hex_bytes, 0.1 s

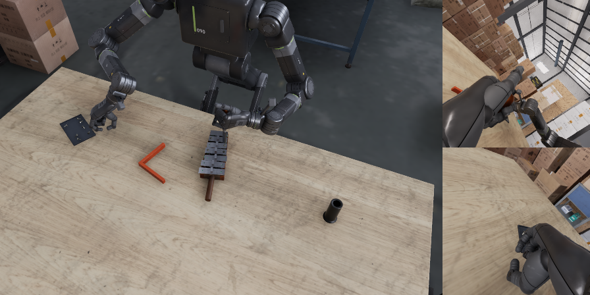R -450 1029 932, -1 99 -13, -97 -4 -22, 5, tips 18 32 106, 18 61 108, 6 43 74, -10 40 66, -21 40 59. L -22 848 904, -77 -21 61, 60 10 79, 0, tips 67 -95 79, 22 -32 70, 5 -30 61, -11 -29 58, -29 -50 72. Base. Camera 1083, 1 77 64, 100 -1 0

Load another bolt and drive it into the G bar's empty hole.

7AA9128327E87BA84CF2A8008008008008008008008008008008008008008008007FF7FE803800800800FFF800800800800800800800800800800800800800800800800800800
